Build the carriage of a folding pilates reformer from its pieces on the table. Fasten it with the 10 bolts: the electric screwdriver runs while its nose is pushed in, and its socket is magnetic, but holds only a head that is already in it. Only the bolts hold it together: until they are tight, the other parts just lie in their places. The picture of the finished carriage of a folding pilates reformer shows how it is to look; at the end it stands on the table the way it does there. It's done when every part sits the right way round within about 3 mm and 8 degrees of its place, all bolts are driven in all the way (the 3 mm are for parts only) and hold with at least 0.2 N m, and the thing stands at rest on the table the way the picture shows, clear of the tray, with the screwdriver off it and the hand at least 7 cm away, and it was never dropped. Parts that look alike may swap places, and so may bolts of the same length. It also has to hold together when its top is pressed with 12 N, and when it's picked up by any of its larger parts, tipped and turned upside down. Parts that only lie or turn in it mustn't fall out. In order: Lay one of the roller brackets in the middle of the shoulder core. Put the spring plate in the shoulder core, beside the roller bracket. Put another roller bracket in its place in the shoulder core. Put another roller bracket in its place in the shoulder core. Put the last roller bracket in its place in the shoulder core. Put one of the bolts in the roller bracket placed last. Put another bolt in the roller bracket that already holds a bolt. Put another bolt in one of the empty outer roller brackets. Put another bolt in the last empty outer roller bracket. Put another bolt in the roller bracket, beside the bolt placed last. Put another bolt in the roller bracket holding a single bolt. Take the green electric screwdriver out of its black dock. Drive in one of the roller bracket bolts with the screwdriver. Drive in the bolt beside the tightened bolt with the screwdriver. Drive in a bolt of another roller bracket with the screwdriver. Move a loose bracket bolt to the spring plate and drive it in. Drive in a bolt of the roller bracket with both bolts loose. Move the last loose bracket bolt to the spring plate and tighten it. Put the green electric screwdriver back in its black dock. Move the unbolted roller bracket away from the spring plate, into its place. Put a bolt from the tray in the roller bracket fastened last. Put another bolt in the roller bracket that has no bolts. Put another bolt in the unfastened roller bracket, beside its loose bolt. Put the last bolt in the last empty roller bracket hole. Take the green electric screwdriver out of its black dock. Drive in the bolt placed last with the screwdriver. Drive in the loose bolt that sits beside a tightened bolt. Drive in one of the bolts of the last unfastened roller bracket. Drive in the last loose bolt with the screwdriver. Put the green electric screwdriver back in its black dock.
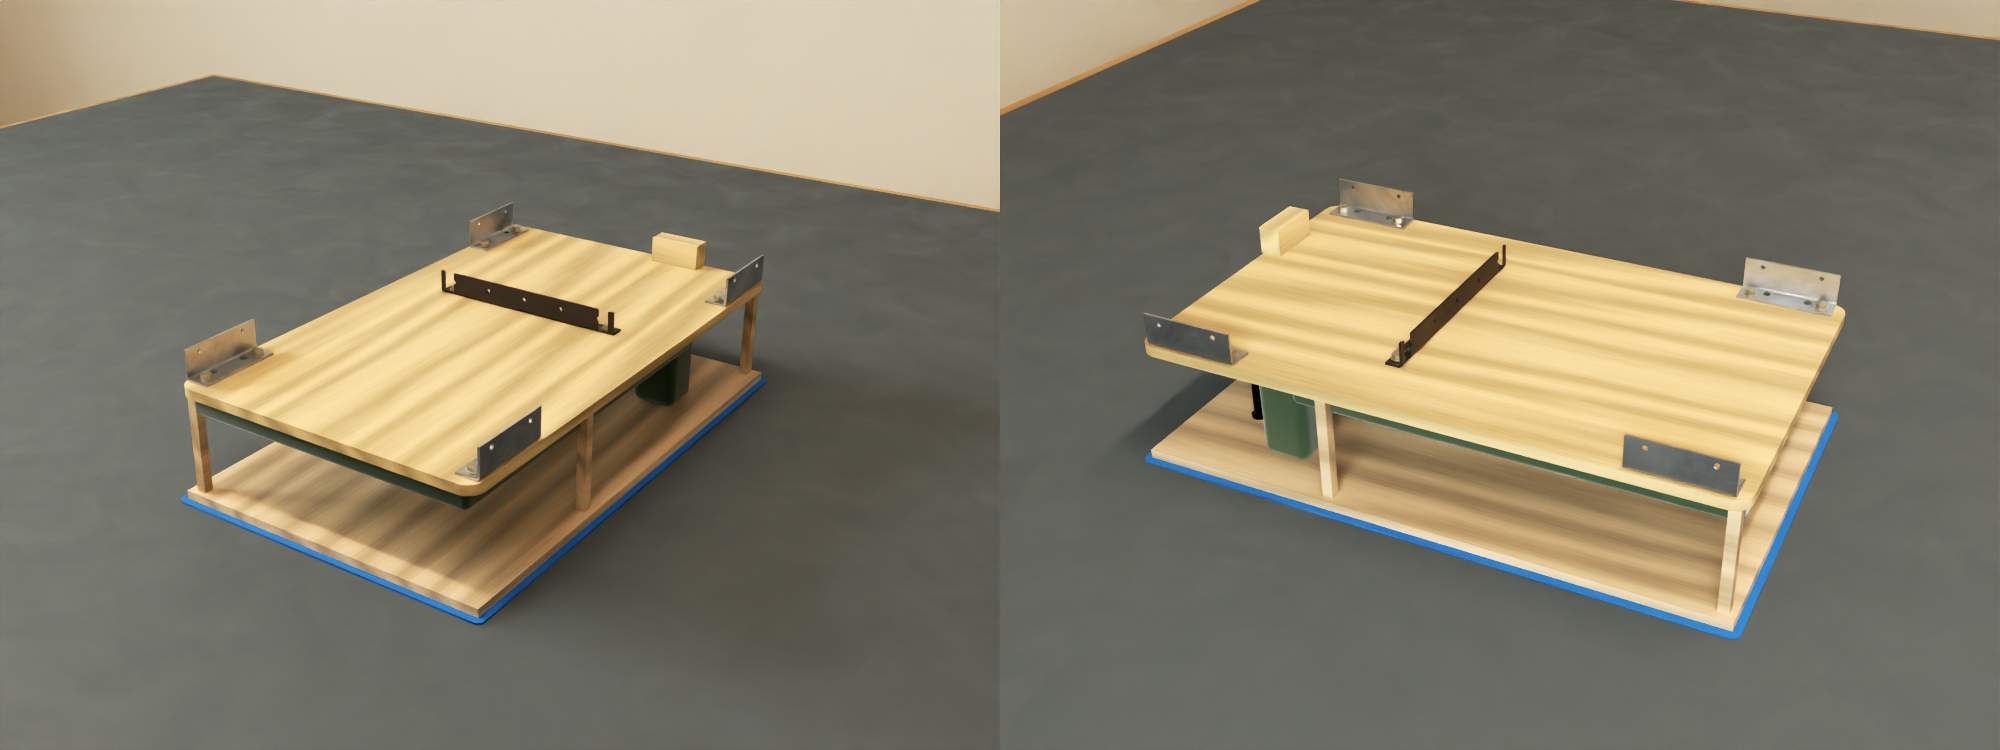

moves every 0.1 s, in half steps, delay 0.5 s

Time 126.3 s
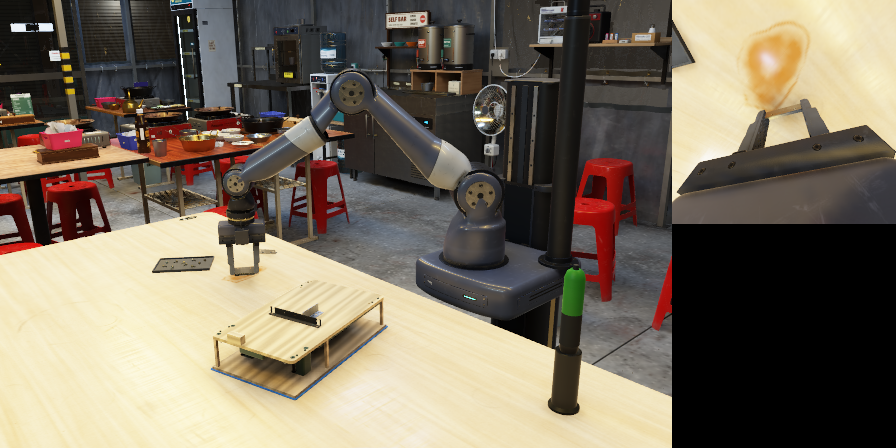C517 R440637605499600500599501514048e509529602

R563470425500464497500
R559470426499464499500
R558470430499464499500
R560468430500462500500
R559470432500464500500
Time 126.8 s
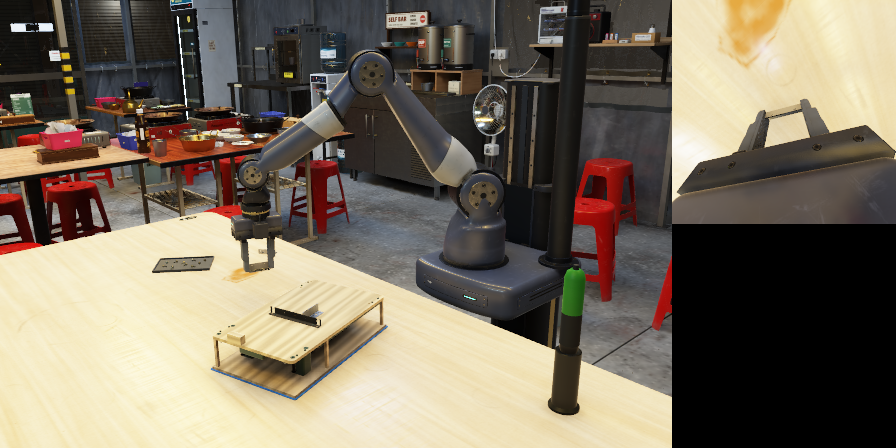C517 R452629590498600500592501540048e519518594

R553474437499470499500
R542482451499476499500
R529492466499482499500
R517500480499488499500
R507504493
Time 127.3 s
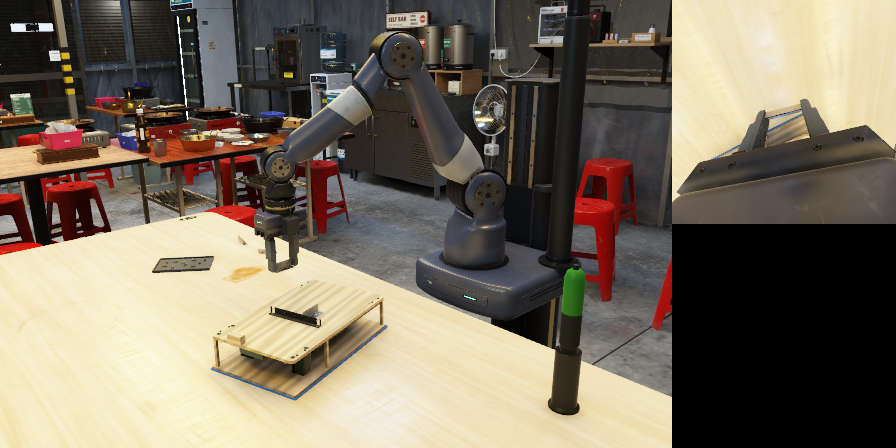C517 R469621569499600501572500569048e533509586

R501504499
R500504500
hold
hold
hold
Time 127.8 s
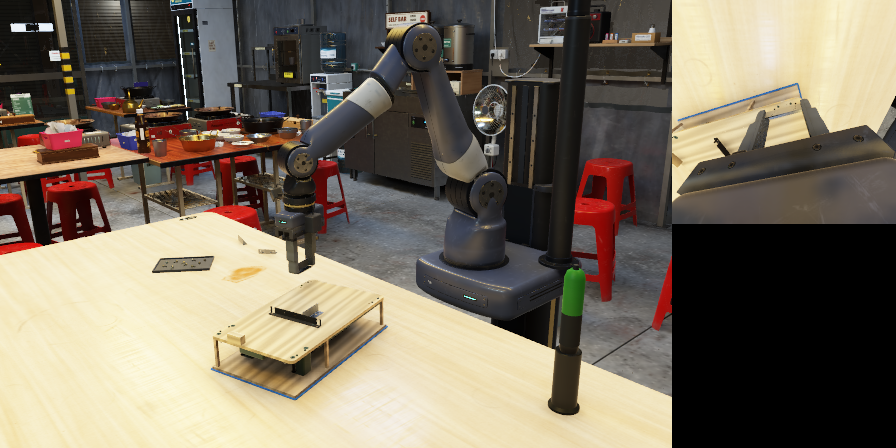C517 R479618557499600500556500583048e540506582

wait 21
R501500501
R501506501
R503514500501500501500
R503522500
R506524500
R504520501499500501500
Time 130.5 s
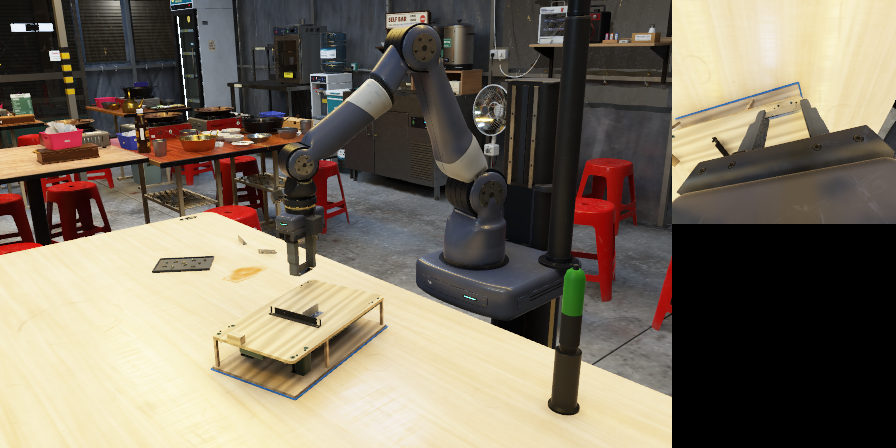C517 R479619557499600500555501583048e539506582

R501512501
R500508500
R501506501
R501506501
hold
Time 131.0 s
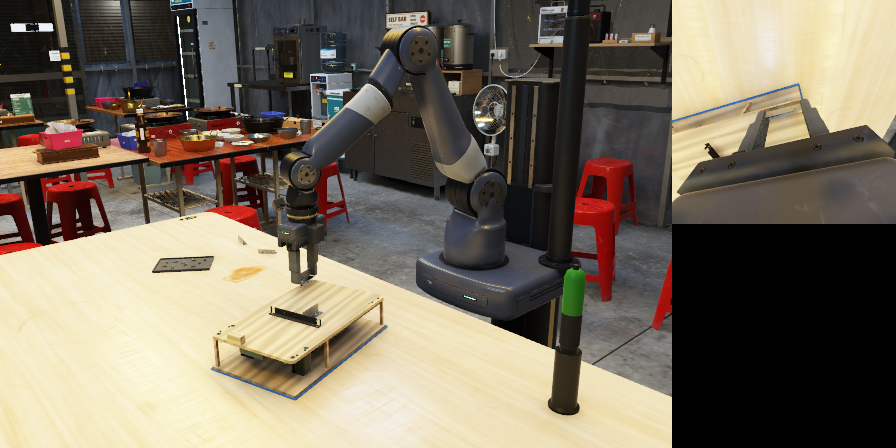C517 R480624557499600500555500583048e537507581

hold
hold
hold
hold
hold
hold
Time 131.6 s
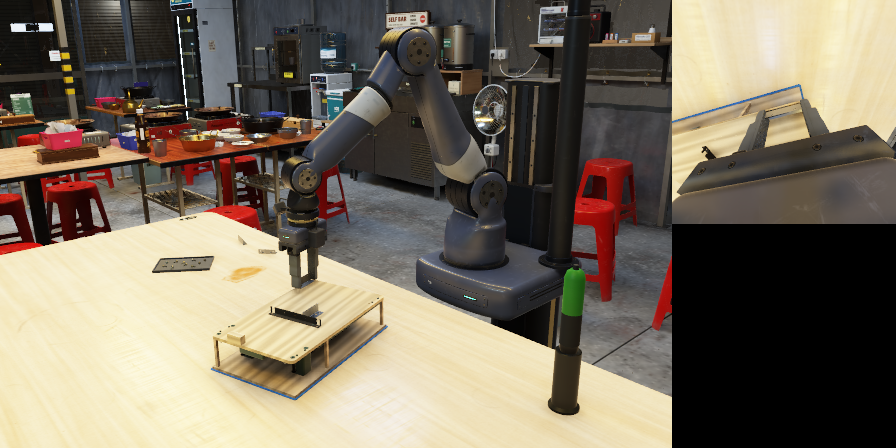C517 R480625556498600500555501583048e536508580

hold
hold
hold
R501500501
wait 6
R503500503500500500514
R503498503500500500506
hold
hold
R500500500500500500506
hold
hold
hold
hold
hold
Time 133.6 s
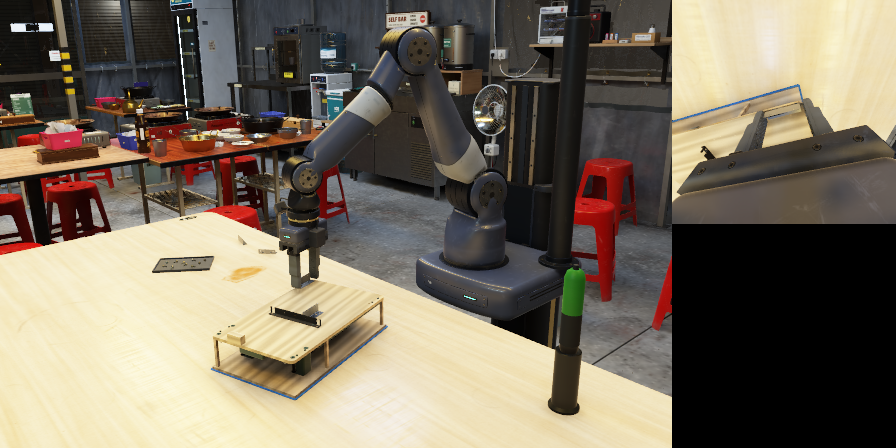C517 R480625557498600500555501583054e537508580

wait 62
R501496501
R501492501
R501486501
R500476503
R498472510500502500500
R494474523500508500500
R488482539500514500503
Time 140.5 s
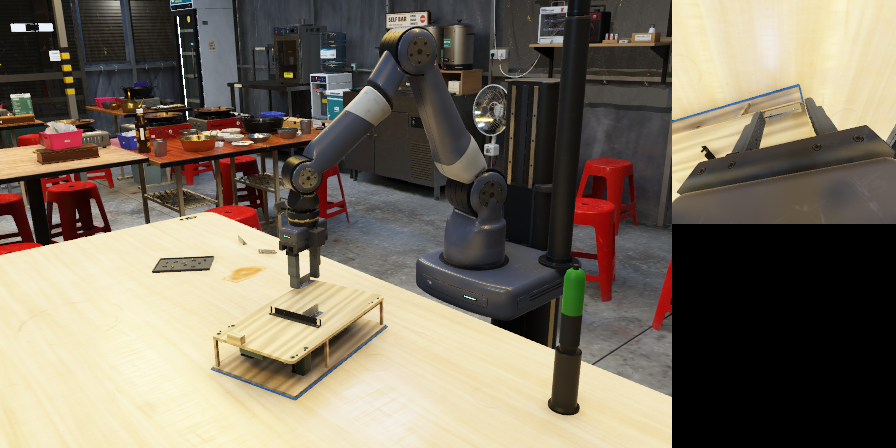C517 R480625557498600500555501583060e537508580

R481492561500520500500
R476500579500526500493
R472504592500530500500
R470510599500532500496
R472516600501534501500
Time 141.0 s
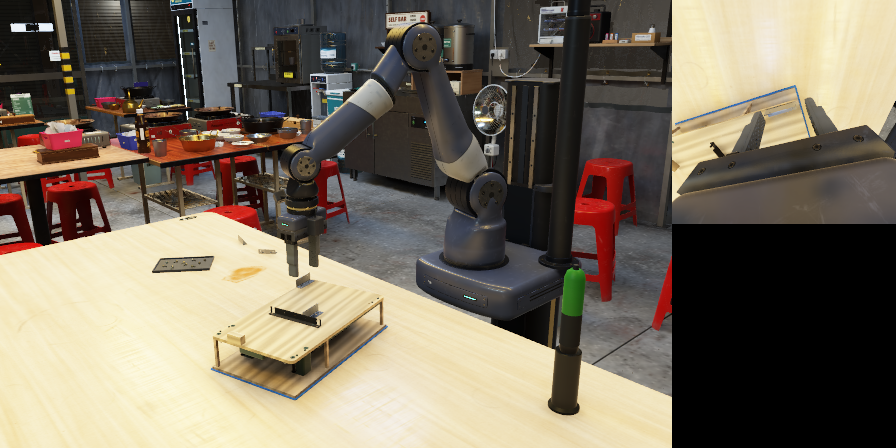C517 R479619560498600500559501581060e540506583

R473518599501534501500
R470514599500532500500
R467512599500532500497
R467510596503532500500
R467512596503532500500
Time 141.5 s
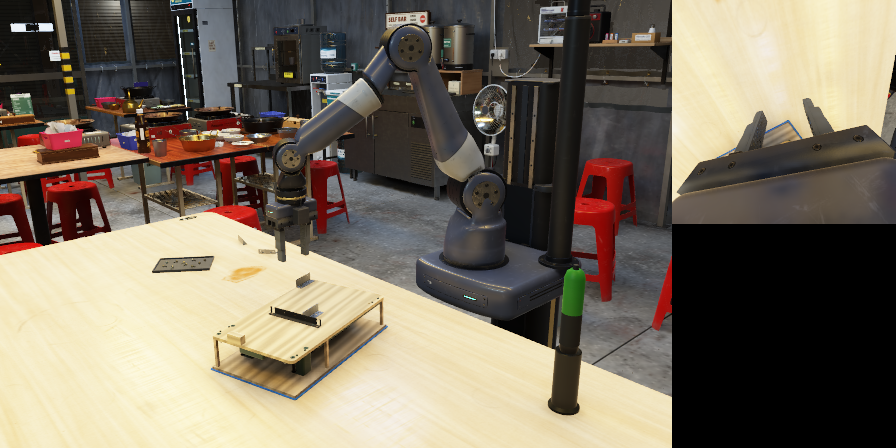C517 R472620584499600500578501562055e536506591

R466514597500532500500
R470514596500532500496
R475512594501534501500
R476514593501534501500
R473516593501532501500
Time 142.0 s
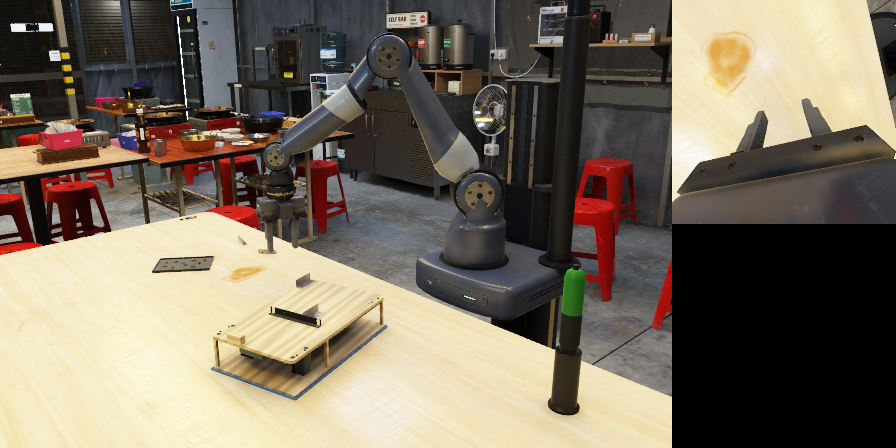C517 R463624611499600501594501535052e529511603

R472518594500532500497
R473518590500530500500
R479518576501524501500
R485518554501516501500
R491514531501510501500
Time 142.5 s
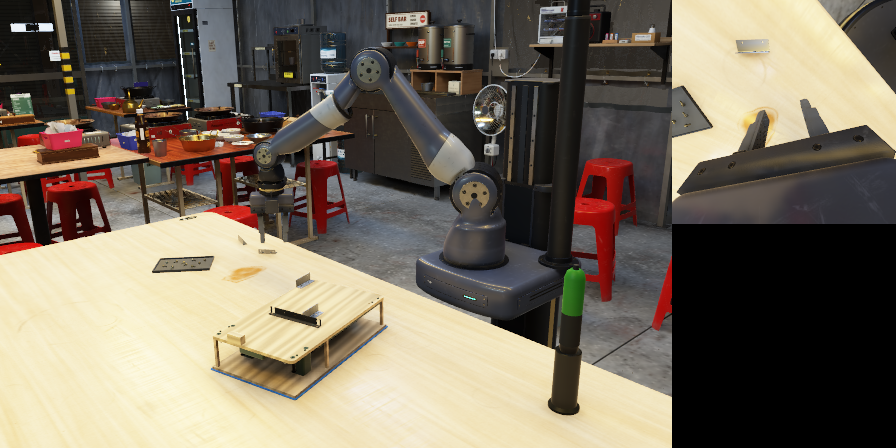C517 R454629640499600501600501501048e520520618

R497510514
R500506503501502499500
hold
hold
hold
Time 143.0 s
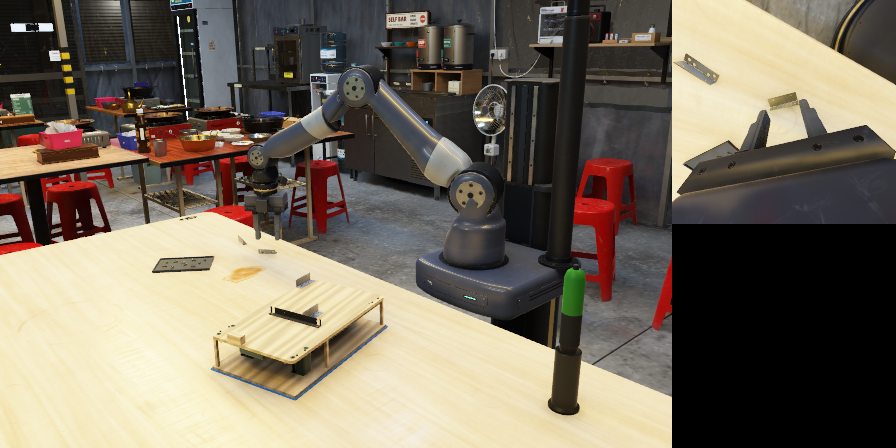C517 R449633658499600500598501481045e515529627

hold
hold
hold
hold
hold
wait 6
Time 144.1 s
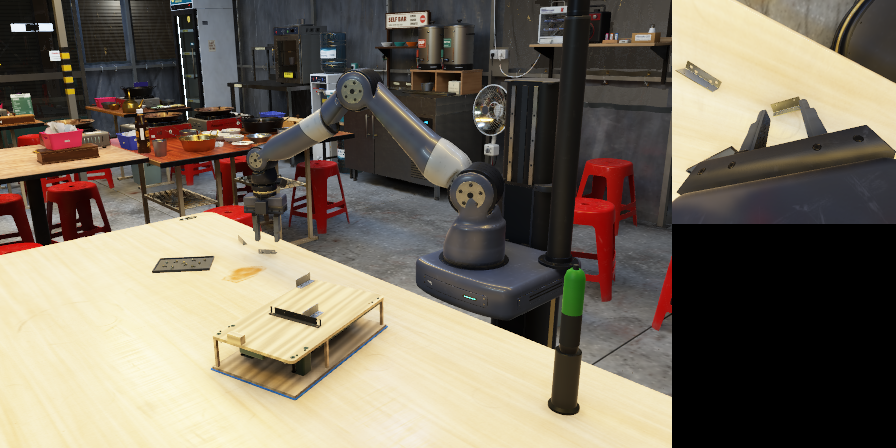C517 R449635659499600501598501480045e514530628

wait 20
R501500499499500501493
R500502494
R499506490500500500485
R499512482
R496518476500498500495
R498516477
R499512484
R500508492
R501506499
hold
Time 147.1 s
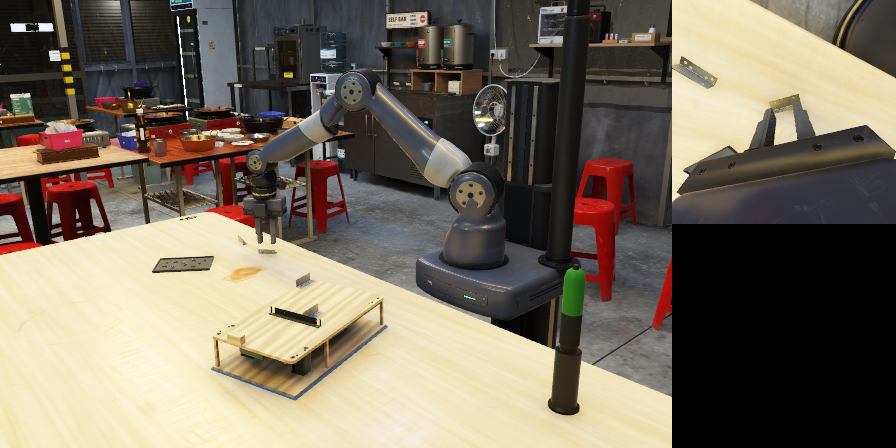C517 R448637656499600500598501480024e512531627

hold
hold
hold
hold
hold
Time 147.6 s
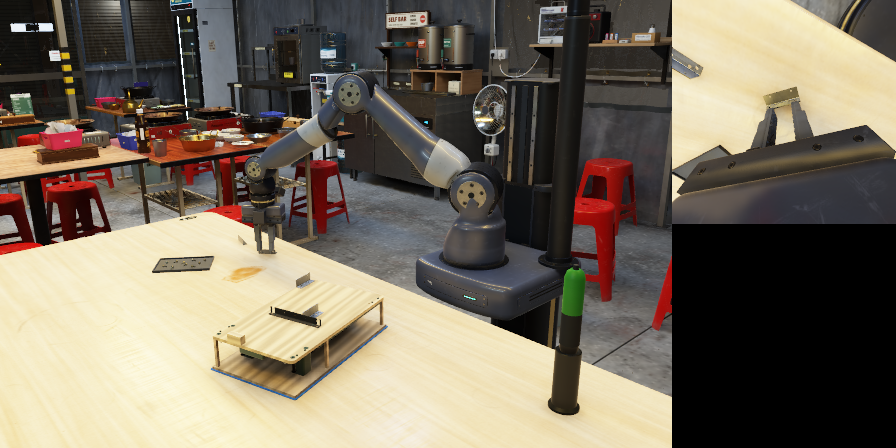C517 R448640653499600500598501481024e512532626

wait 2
R503502500
R503502497
R500504494
R500504492
R502506490
R502508490
R502508493
R500506497
hold
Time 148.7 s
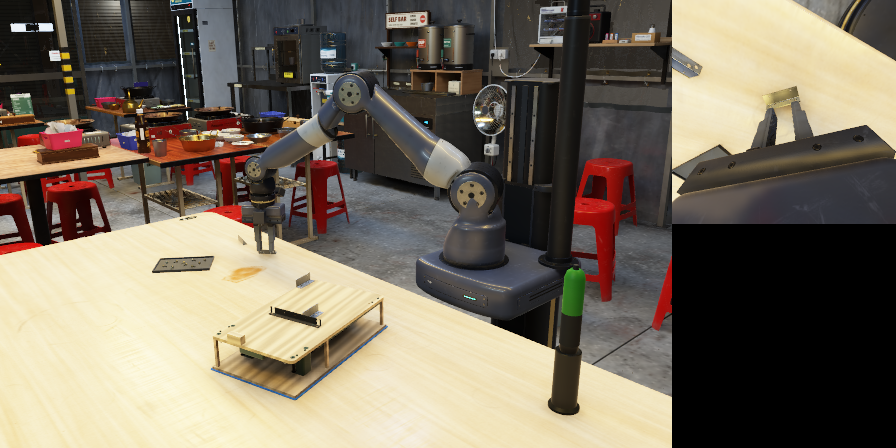C517 R448640652499600500598501481024e511532626

hold
R501492501501500501504
R501484501
R503482503500500500513
R501484507
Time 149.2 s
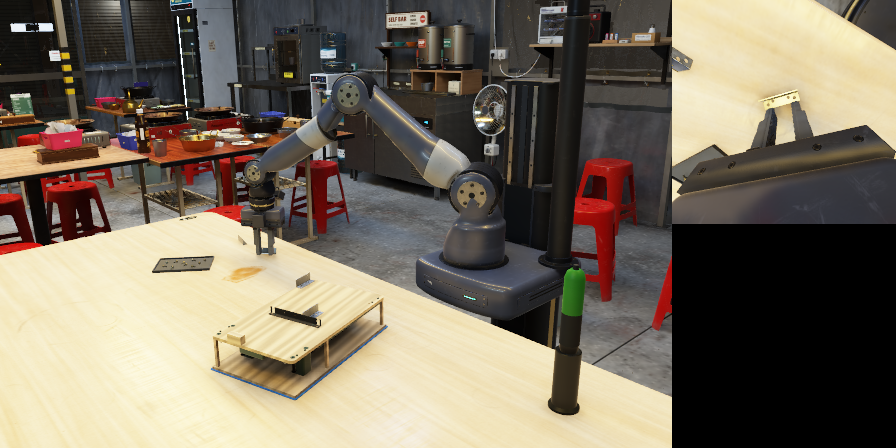C517 R447642650499600500598501481024e511533625

R501488510500500500518
R504492510
R504494507500500500512
R503494506
hold
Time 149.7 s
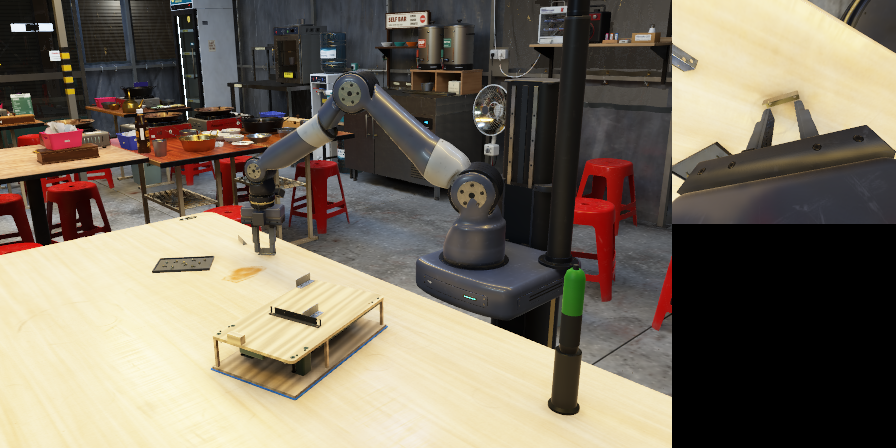C517 R447640651499600501598501481037e512531625

hold
hold
hold
hold
hold
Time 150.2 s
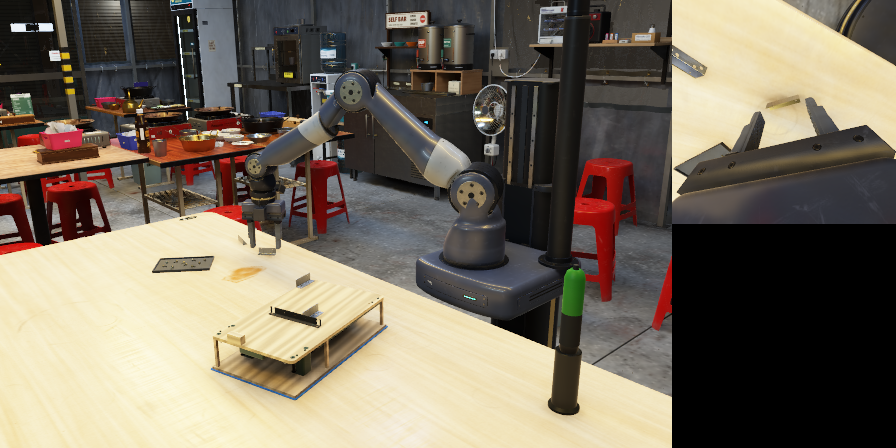C517 R448638653499600501598501481062e512531626

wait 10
R503500500
R503502503
R504510504500498500500
R503518503
R503520500
R501516501
R503510500
hold
hold
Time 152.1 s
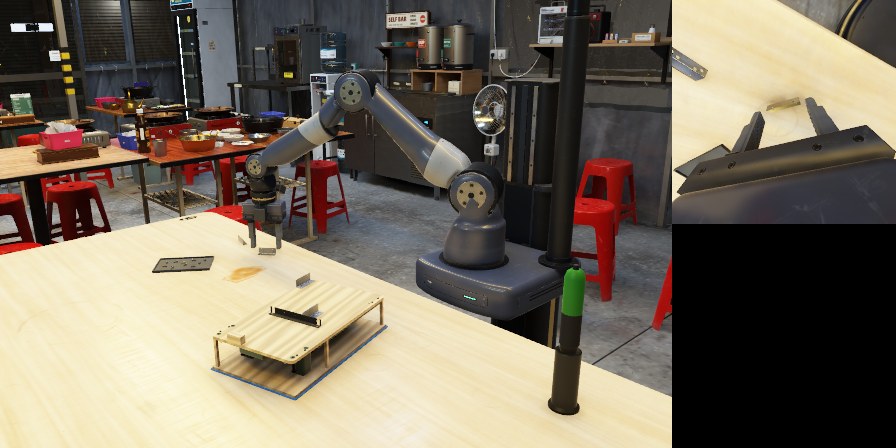C517 R448639654499600501598501481062e512531627

R500498500500500500460
R500498500500500500460
R501498499500500500460
R501498499500500500460
R501498499501500501490
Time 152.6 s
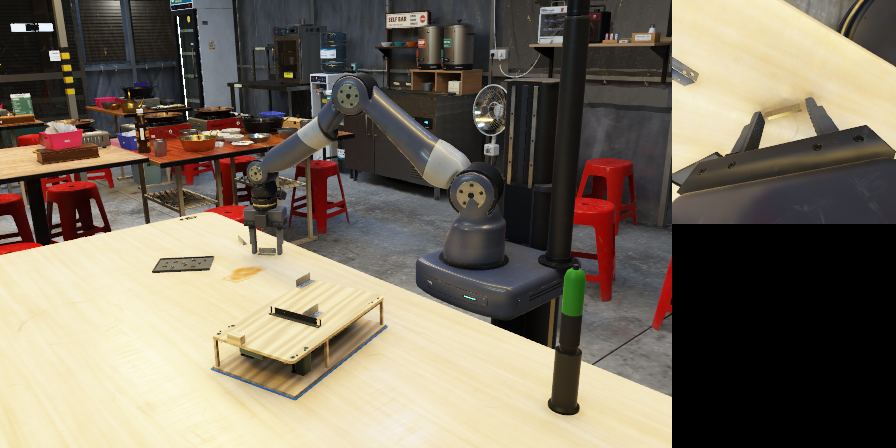C517 R449643654499600501598501482062e511533627

R500500500501500501490
R500498500500500500490
hold
R503500500
hold
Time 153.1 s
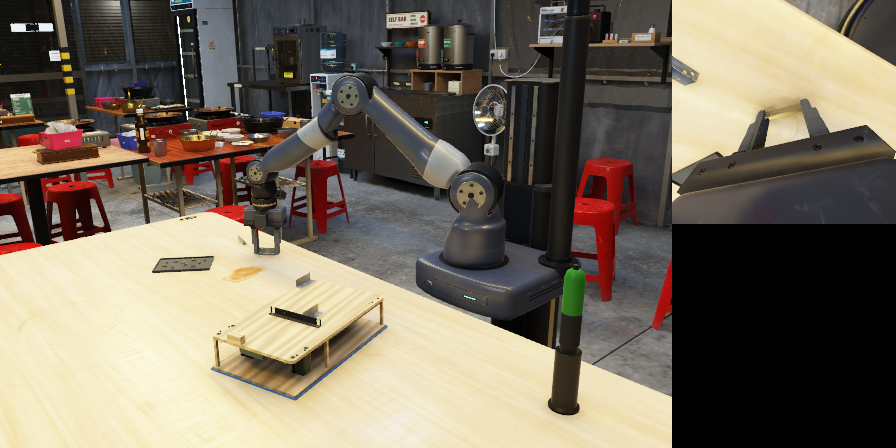C517 R448642654499600501598501482048e511533627

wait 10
R501496499
R501494499
R500488500
R500482497
R500476492500498500500
R500474477500494500500
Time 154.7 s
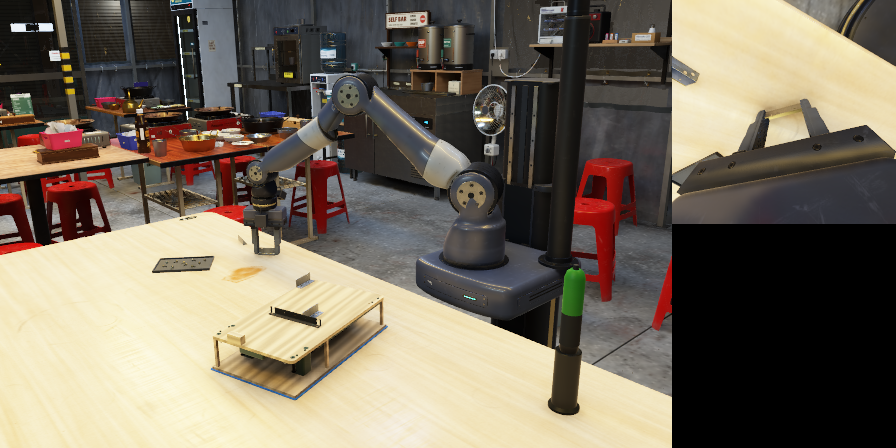C517 R448642654499600501598501482048e511533627

R499474459500490500500
R500476436500486500500
R501476418500482500500
R504482407500480500500
R503486402500478500500
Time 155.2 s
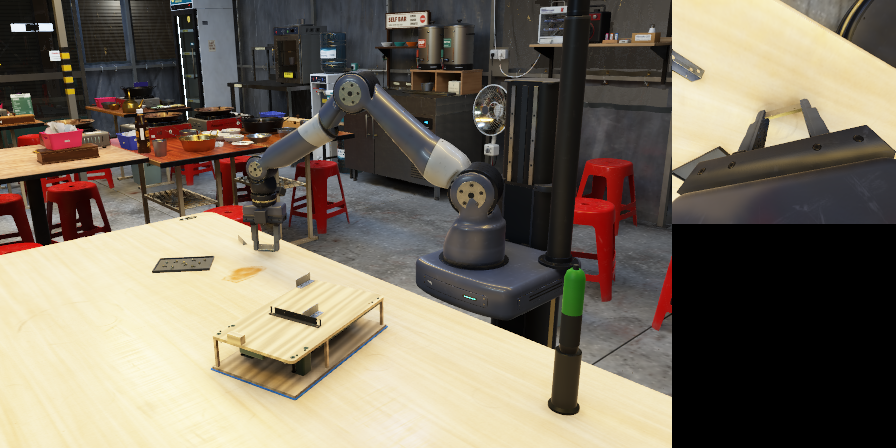C517 R448638653499600501599501483048e513530625

R502486398499478499500
R500488397499478499500
R499488398499478501500
R496486401499476501500
R494482399499476499500
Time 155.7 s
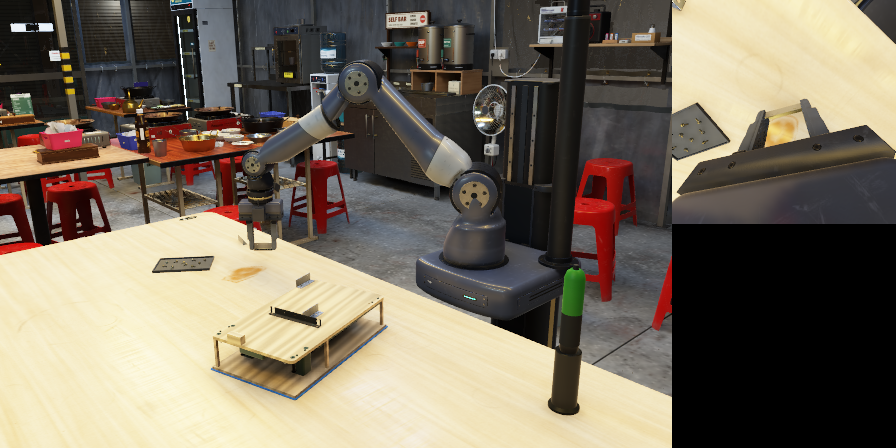C517 R448633635499600501600501497048e514525616

R494482399499478499500
R499486401500478500500
R501486404499478501500
R501486404499478501500
R499486404500478500500
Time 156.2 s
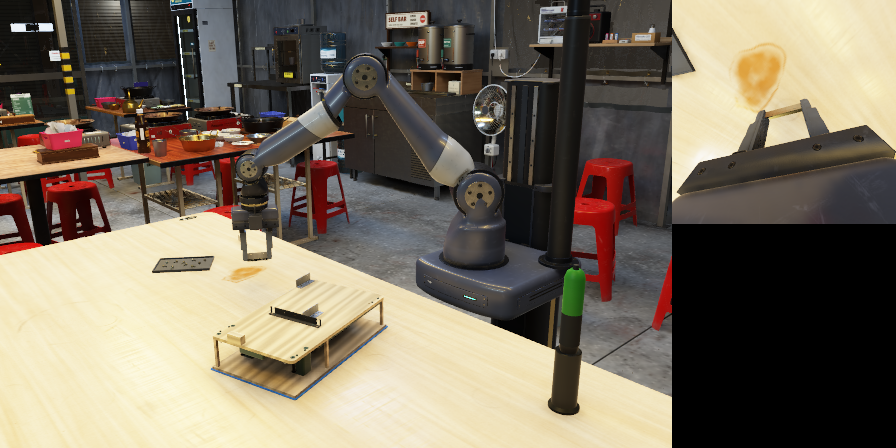C517 R448630607499600501598501518048e516521602

R494486402500476500500
R493488401499476499500
R496490401499478499500
R500490400499478501500
R503488400499478501500
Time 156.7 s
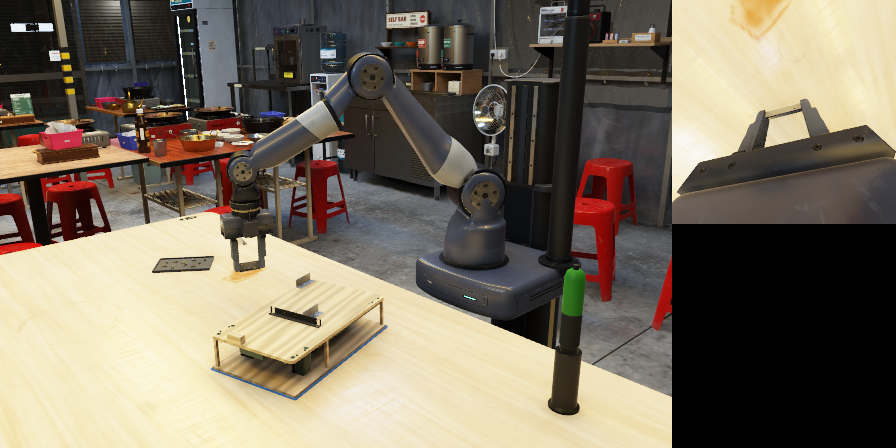C517 R447626579499600500592501539048e517520589

R503486397499478499500
R500482400499478499500
R497480400499476501500
R497480400499476501500
R499484404500478500500
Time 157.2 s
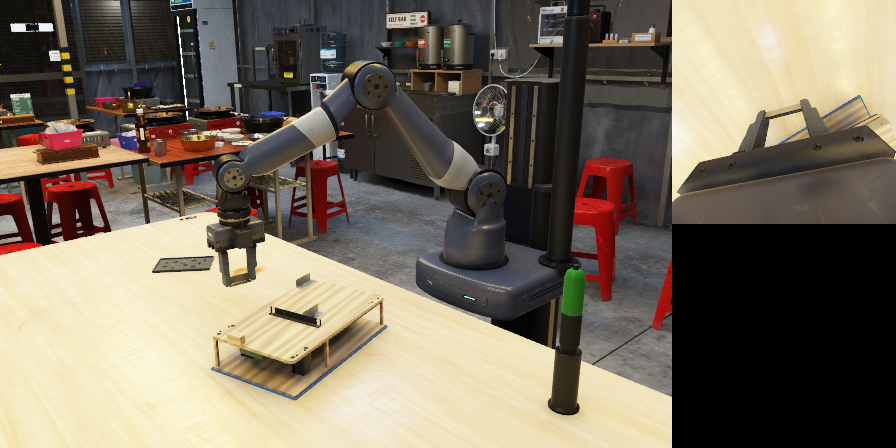C517 R445623552499600500581501558048e516525576

R500488411500480500500
R501492424499484501500
R499498448497488500500
R499504470499492499500
R499508490
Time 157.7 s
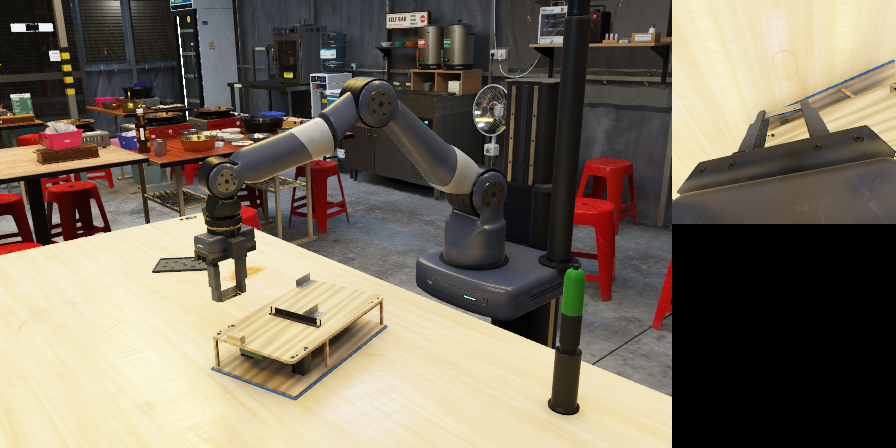C517 R445618520499600500565500576048e514535560

R501506499
R503504503
hold
hold
hold
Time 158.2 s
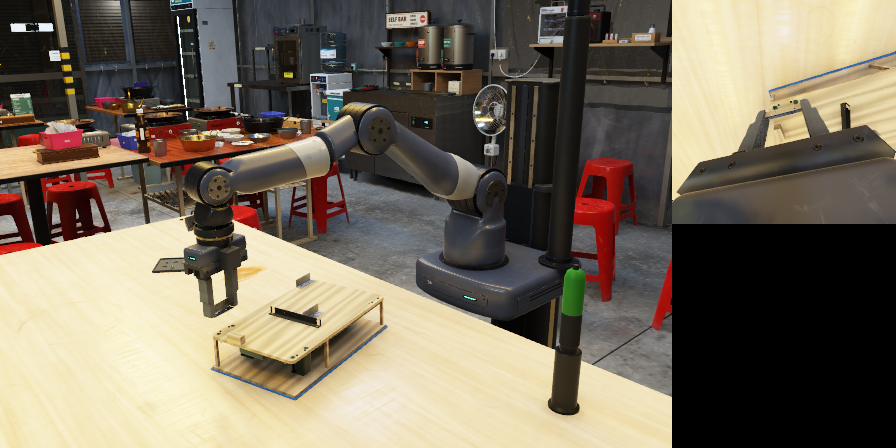C517 R444618505500600500555500583048e513544552

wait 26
R501500501
R504504501500500503500
R507512502
R507518502
R506522503
R504518501
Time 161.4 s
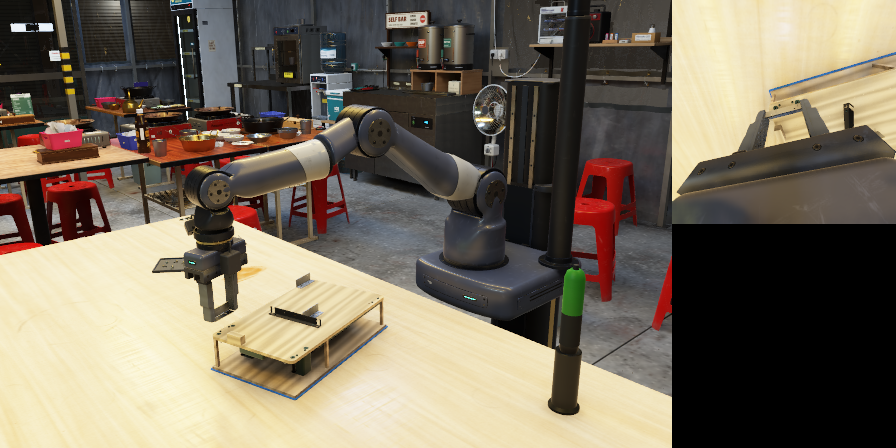C517 R445619505500600500555500583048e513544552

R501512501499500501500
R500508503
R500504503
R501504501
R501504501
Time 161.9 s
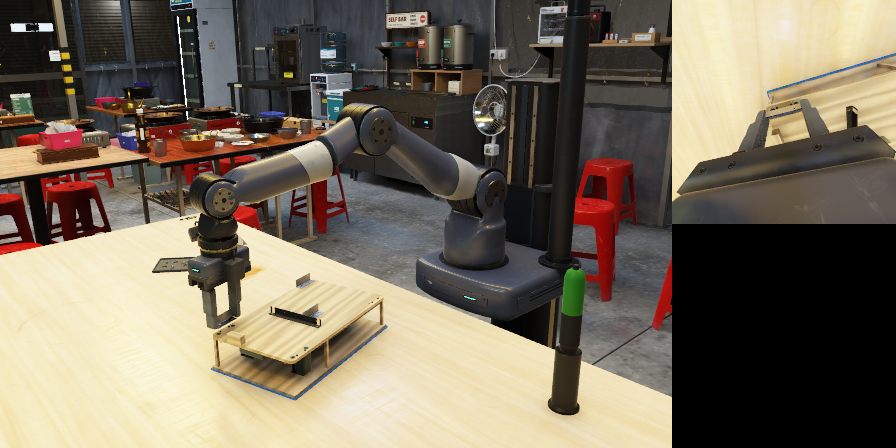C517 R446623505499600500555501583048e513544552

hold
hold
R503502503
hold
hold
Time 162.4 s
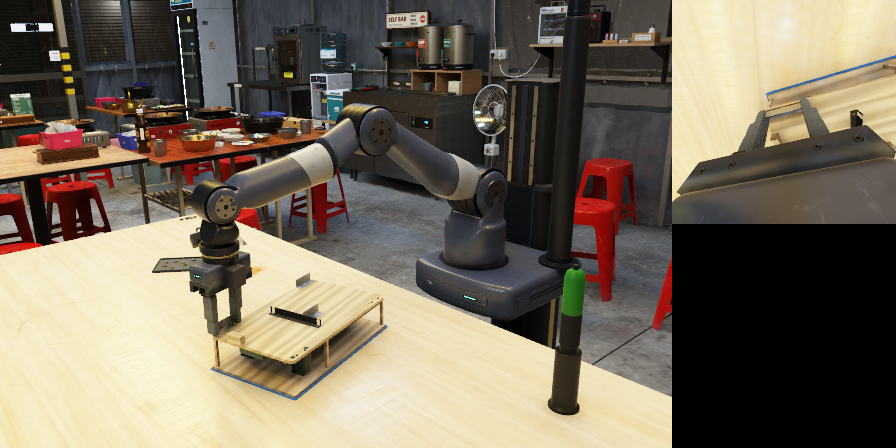C517 R446625505498600499555502583048e513544552

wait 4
R504500501
hold
R503498503
hold
hold
hold
R504500501501500499515
R503500503501500499506
R503498503500500500500
hold
R501498501500500500506
hold
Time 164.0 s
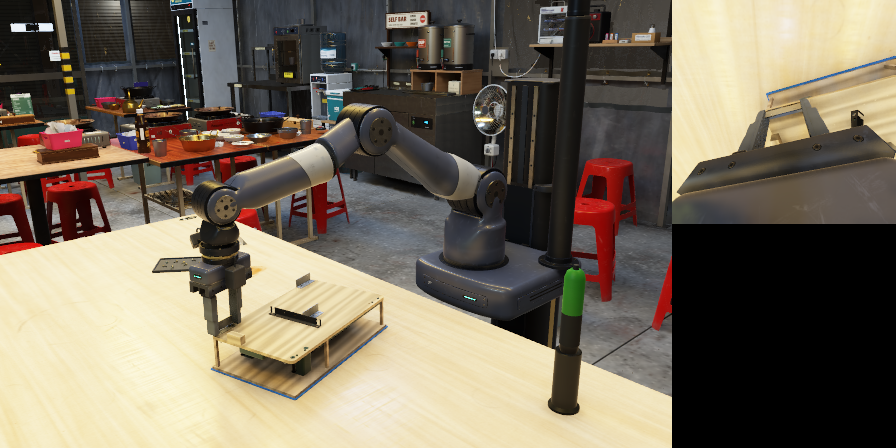C517 R446625505498600499555502583048e513544552

R501498501
hold
hold
hold
hold
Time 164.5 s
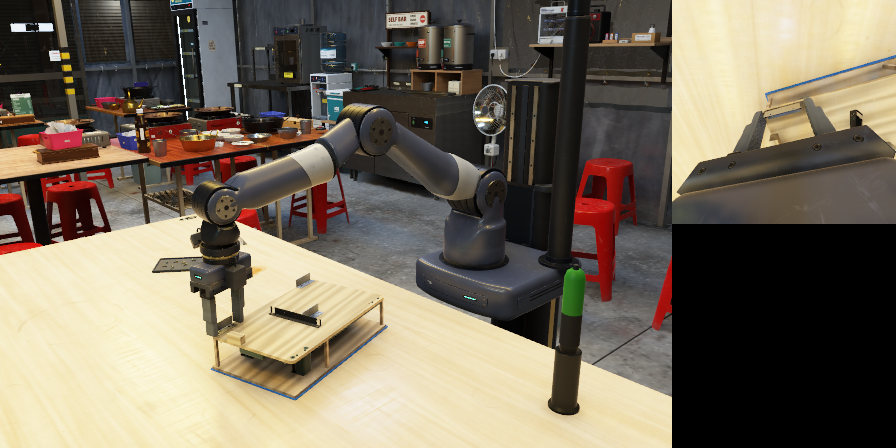C517 R446626505498600500555501583060e513544552

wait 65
R501496501
R500492500
R500486500
R500482500
R501472501
R503464503
R503458503
R503458503
R501462501
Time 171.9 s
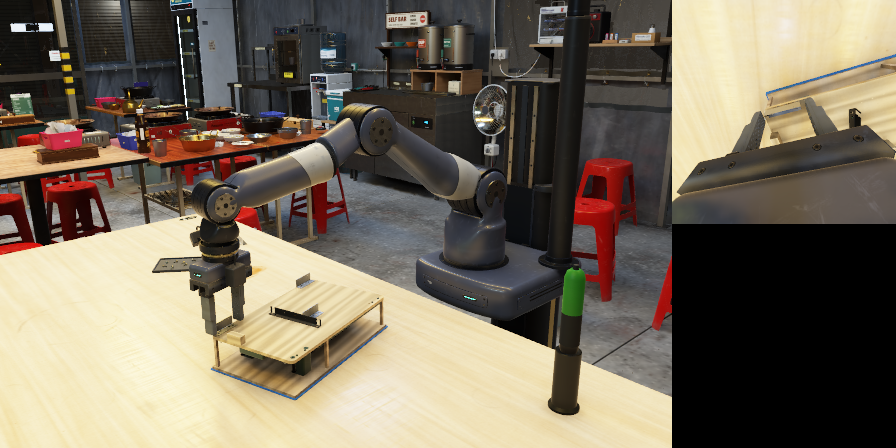C517 R446624505498600500555501583060e513543552

R501472501
R501486501
R501494501
hold
hold
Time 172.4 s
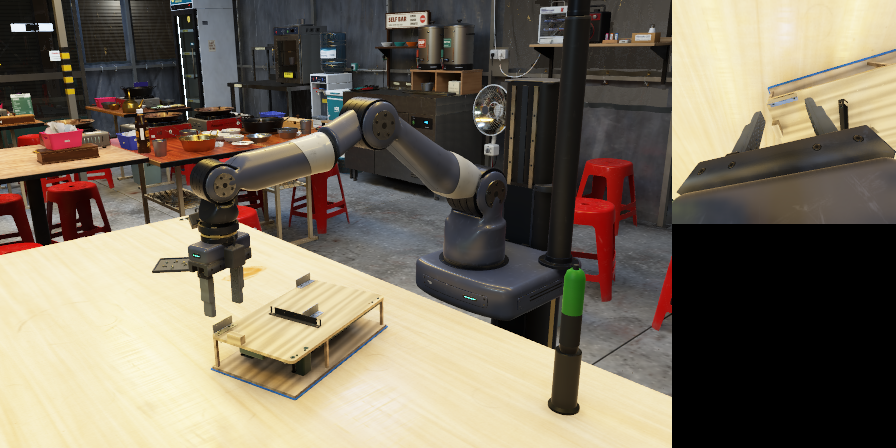C517 R446615505498600500555501583060e515540553

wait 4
B500494500
B500480500
R499498504 B499467500
B499463500
B499472499
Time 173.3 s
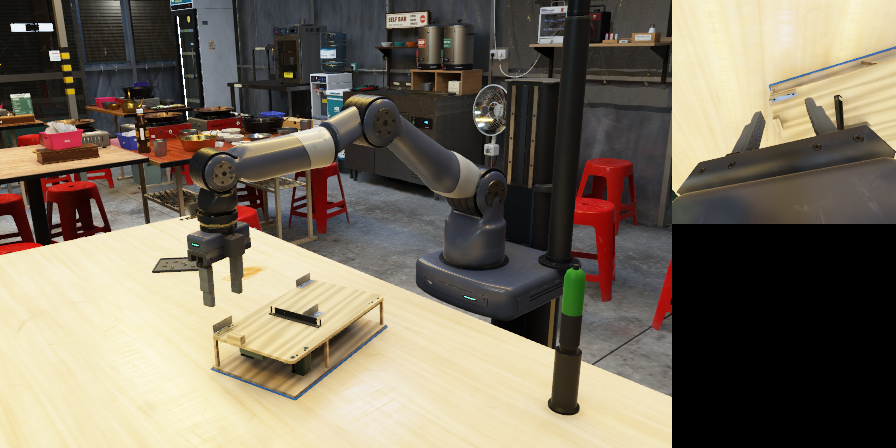C517 R446611505498600500555501583060e515539553

B500487500
hold
hold
hold
hold
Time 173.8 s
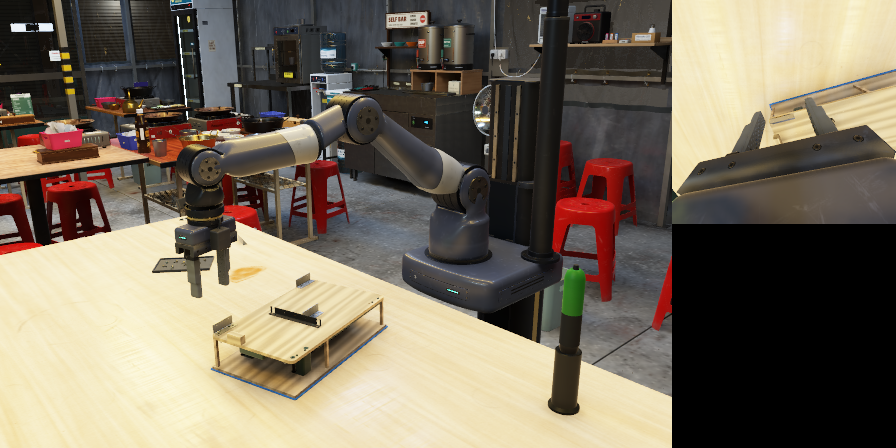C517 R437611517498600500556501583060e506540565

hold
hold
hold
hold
hold
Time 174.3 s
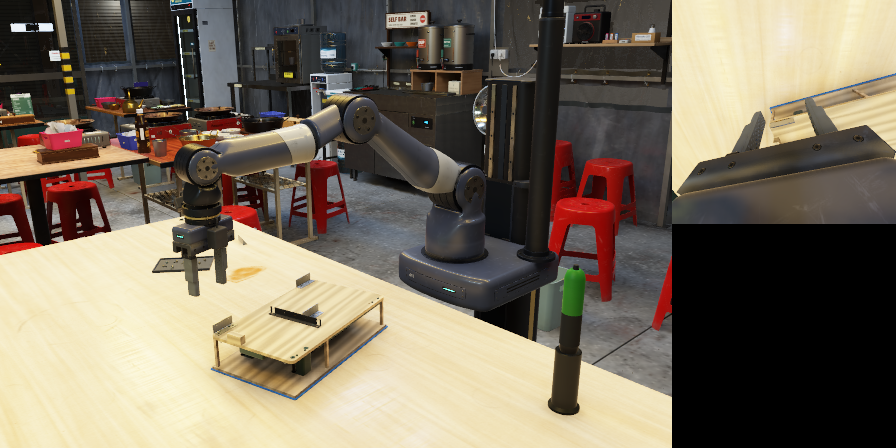C517 R437611517498600500555501583060e506540565

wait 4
R500498506
R500498517500498500500
R499500534500494500500
R496502554500490500500
R495506572500488500500
R497508586500486500500
R499510599500482500500
R500512603500482500500
R498512602500484500500
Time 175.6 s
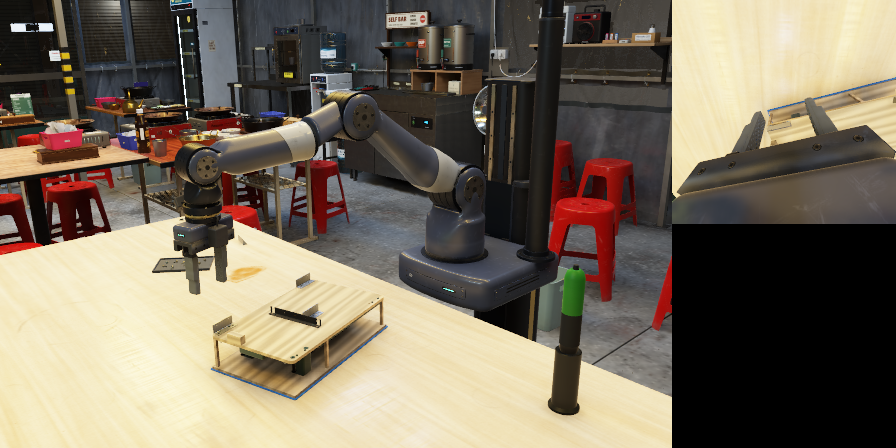C517 R437611521498600500554501584060e506537567

R496512599500484500500
R494512598500482500500
R494514600500482500500
R493514602500482500500
R493512602501482499500
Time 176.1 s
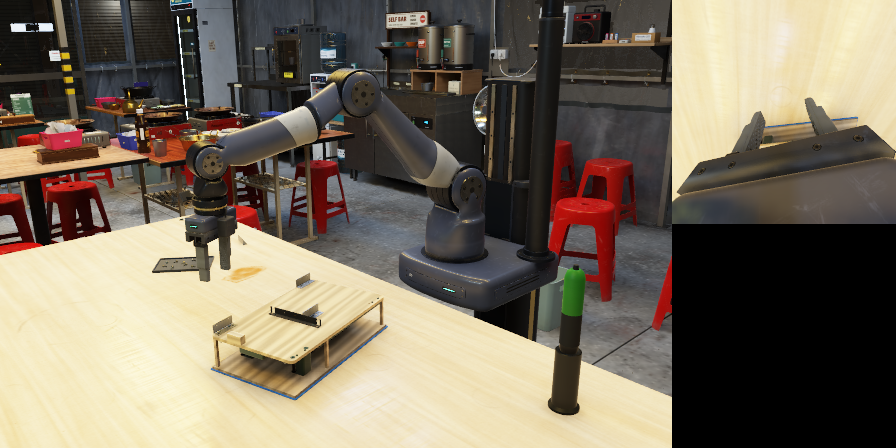C517 R436615547498600500539501592060e508525583

R494512600503484500500
R494510603501484501500
R493508602500482500504
R491510597500482500500
R493512593500484500497
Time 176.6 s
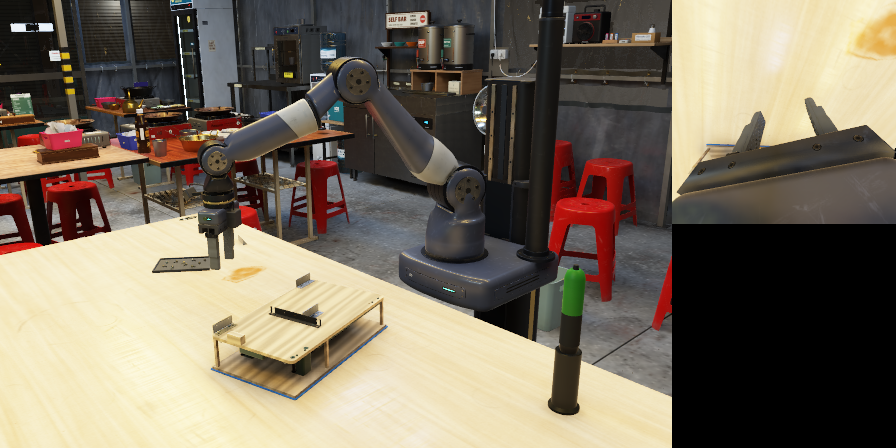C517 R434618572498600499525501597060e507522593

R496510596500484500500
R496508599501482501500
R496506599501482501500
R496506599501484499500
R497510600501484499500
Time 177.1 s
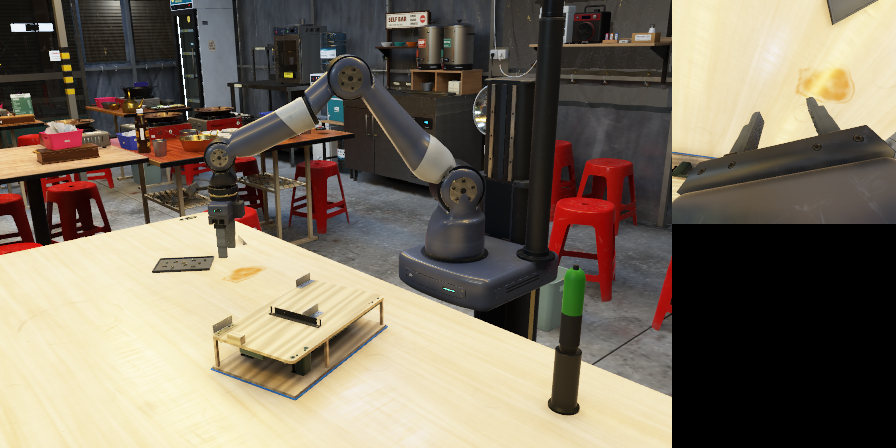C517 R432622602498600499506501600064e505522608

R498514602501482501500
R498514605501482501500
R498512605500484500500
R497508600500484500500
R496506596500482500500
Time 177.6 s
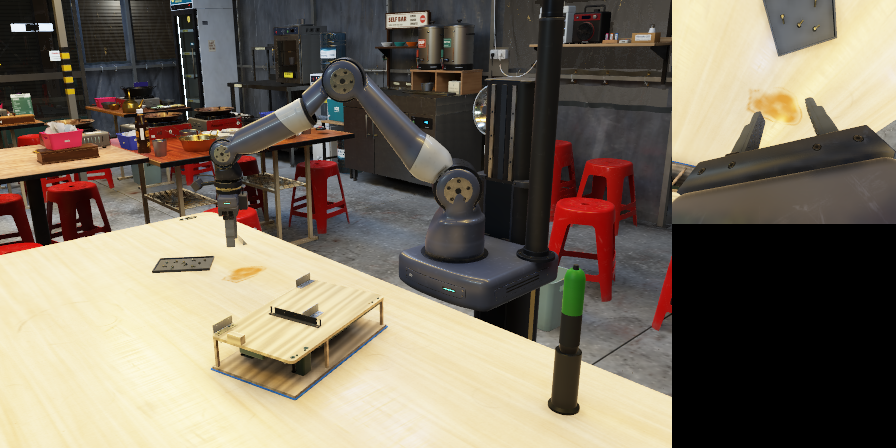C517 R430624627499600500492500600061e504524618

R493510593501482501500
R490512593501484501500
R492512586501484499500
R495514572501486499500
R498514549501492501500
